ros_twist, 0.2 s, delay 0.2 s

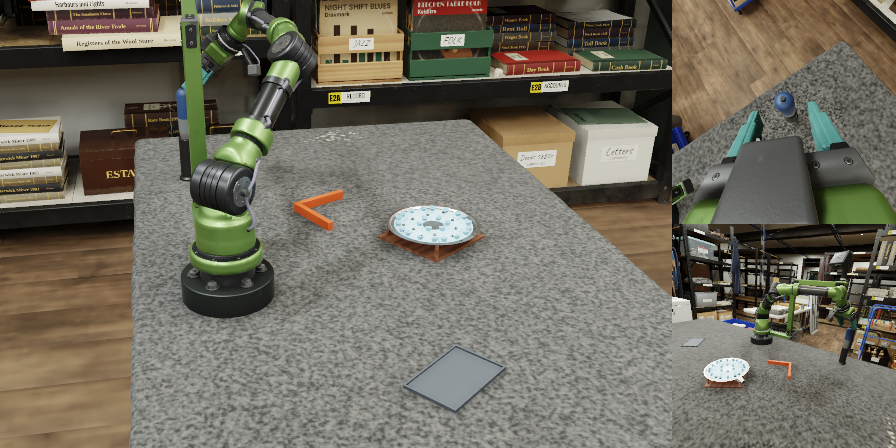R -12 574 1005, -60 28 -75, 42 91 0, 66. Camera -90 -1337 1534, 19 88 -43, 98 -21 1

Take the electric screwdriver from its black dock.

twist: {linear: {x: -0.040, y: 0.021, z: -0.052}, angular: {x: 0.00, y: 0.00, z: 0.00}}
gripper: {position: 0.066}
